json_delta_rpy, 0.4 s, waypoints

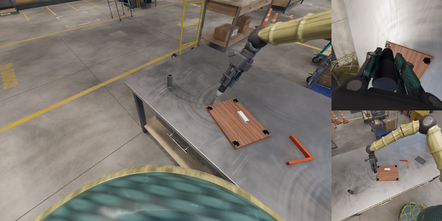R 771 -205 195, -21 30 -93, 45 -82 -36, 34. Camera 127 12 662, 63 12 -77, 19 -98 0

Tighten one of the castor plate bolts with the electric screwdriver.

{"arm": {"position": {"x": -39.6, "y": 50.9, "z": 13.2}, "rotation": {"roll": -15.1, "pitch": -7.9, "yaw": 1.9}, "grip": 0.00}}
